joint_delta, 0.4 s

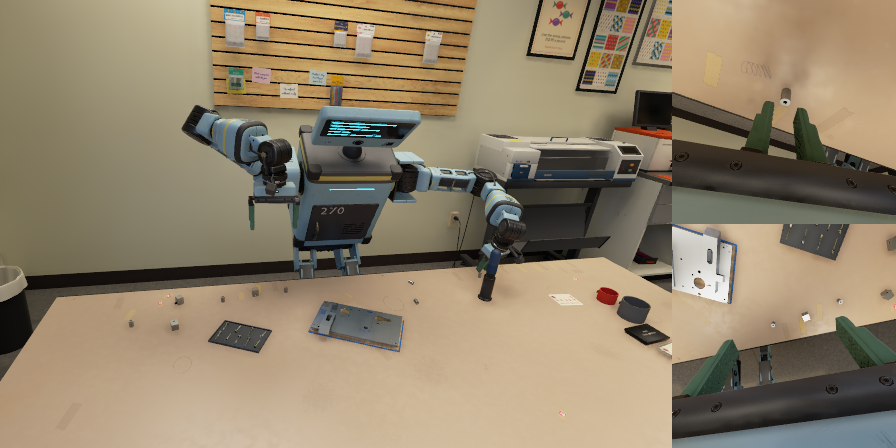R joints 10 128 36 117 126 -82 43, 415 -311 291, 0 0 -100, 0 -100 0, 110. L joints 117 88 -102 105 97 -94 31, 332 504 45, -36 -9 -93, 25 -97 0, 24. Torso joints 357. Base. Camera 1453 -442 731, -88 27 -38, 26 96 7

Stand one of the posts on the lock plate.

L485493493493496520498500
